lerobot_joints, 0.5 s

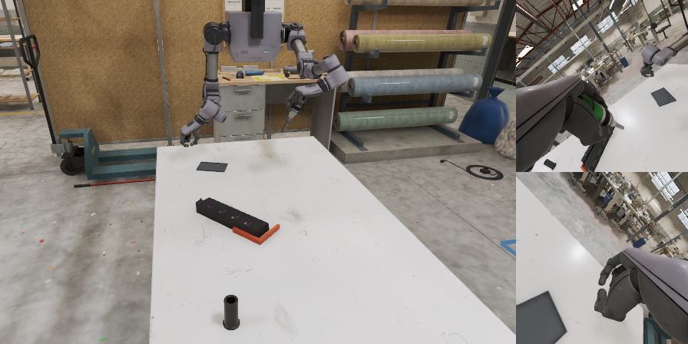R joints -11 3 102 -37 -91 79, 328 -398 109, -10 -5 -99, 16 -99 4, 0, tips 16 36 108, 22 57 110, 5 44 74, -11 40 66, -27 38 59. L joints 63 -3 47 60 -102 -73, 647 51 379, -5 -38 -92, 8 92 -38, 28, tips 14 -25 124, 22 -68 125, 5 -68 125, -12 -43 56, -28 -40 51. Torso joints 563. Base. Camera 2075 -440 831, -87 20 -45, 22 98 2
{"right_j1.pos": -10.6, "right_j2.pos": 3.0, "right_j3.pos": 102.2, "right_j4.pos": -36.6, "right_j5.pos": -90.5, "right_j6.pos": 78.8, "right_grip.pos": 0, "right_thumb_x.pos": 15.5, "right_thumb_y.pos": 36.3, "right_thumb_z.pos": 108.2, "right_index_x.pos": 21.7, "right_index_y.pos": 56.6, "right_index_z.pos": 109.8, "right_middle_x.pos": 5.0, "right_middle_y.pos": 43.9, "right_middle_z.pos": 73.9, "right_ring_x.pos": -11.3, "right_ring_y.pos": 39.8, "right_ring_z.pos": 66.2, "right_little_x.pos": -27.1, "right_little_y.pos": 37.8, "right_little_z.pos": 59.4, "left_j1.pos": 62.7, "left_j2.pos": -3.2, "left_j3.pos": 47.0, "left_j4.pos": 60.4, "left_j5.pos": -102.5, "left_j6.pos": -73.4, "left_grip.pos": 29, "left_thumb_x.pos": 14.4, "left_thumb_y.pos": -24.9, "left_thumb_z.pos": 124.1, "left_index_x.pos": 22.3, "left_index_y.pos": -67.6, "left_index_z.pos": 125.4, "left_middle_x.pos": 5.0, "left_middle_y.pos": -67.8, "left_middle_z.pos": 125.4, "left_ring_x.pos": -11.8, "left_ring_y.pos": -42.9, "left_ring_z.pos": 56.0, "left_little_x.pos": -27.7, "left_little_y.pos": -40.1, "left_little_z.pos": 50.6, "t1.pos": 562.9, "forward.pos": 0.0, "left.pos": 0.0, "turn_left.pos": 0.0}

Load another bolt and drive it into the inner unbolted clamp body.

{"right_j1.pos": -10.5, "right_j2.pos": 3.2, "right_j3.pos": 102.3, "right_j4.pos": -36.2, "right_j5.pos": -90.5, "right_j6.pos": 78.9, "right_grip.pos": 0, "right_thumb_x.pos": 15.6, "right_thumb_y.pos": 36.5, "right_thumb_z.pos": 108.9, "right_index_x.pos": 22.1, "right_index_y.pos": 56.7, "right_index_z.pos": 109.8, "right_middle_x.pos": 5.0, "right_middle_y.pos": 43.9, "right_middle_z.pos": 74.0, "right_ring_x.pos": -11.5, "right_ring_y.pos": 39.8, "right_ring_z.pos": 66.3, "right_little_x.pos": -27.1, "right_little_y.pos": 37.8, "right_little_z.pos": 59.4, "left_j1.pos": 63.3, "left_j2.pos": -3.3, "left_j3.pos": 46.0, "left_j4.pos": 60.3, "left_j5.pos": -102.3, "left_j6.pos": -73.7, "left_grip.pos": 13, "left_thumb_x.pos": 17.4, "left_thumb_y.pos": -57.1, "left_thumb_z.pos": 113.0, "left_index_x.pos": 22.3, "left_index_y.pos": -49.7, "left_index_z.pos": 119.4, "left_middle_x.pos": 4.0, "left_middle_y.pos": -49.8, "left_middle_z.pos": 117.4, "left_ring_x.pos": -11.5, "left_ring_y.pos": -41.9, "left_ring_z.pos": 56.3, "left_little_x.pos": -27.4, "left_little_y.pos": -39.6, "left_little_z.pos": 51.1, "t1.pos": 563.0, "forward.pos": -65.6, "left.pos": 21.4, "turn_left.pos": 12.0}
